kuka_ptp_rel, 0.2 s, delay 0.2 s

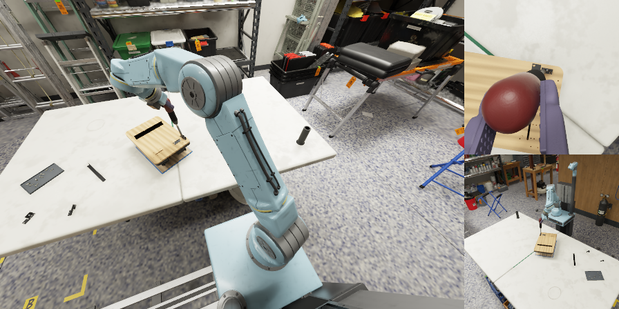R joints -20 34 18 75 -70 88 -118, 622 212 294, 35 -40 -85, -66 -75 8, 34. Torso joints 452. Base. Camera 10 158 673, 59 -21 -78, -34 -94 0

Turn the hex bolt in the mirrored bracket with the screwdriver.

PTP_REL {A1 2.22, A2 -2.01, A3 1.82, A4 3.53, A5 2.02, A6 -4.20, A7 3.28}
GRIP(25.0)
